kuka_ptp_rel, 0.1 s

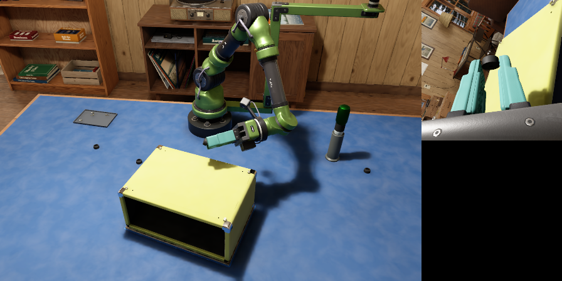R joints -53 31 -13 115 -106 110 -23, 380 57 216, 43 -90 -7, -63 -24 -74, 20. Camera 1140 166 814, -78 -11 -61, -13 99 -1

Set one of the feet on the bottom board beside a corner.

PTP_REL {A1 0.14, A2 0.23, A3 1.17, A4 2.23, A5 -3.75, A6 -1.51, A7 -5.29}
GRIP(17.5)
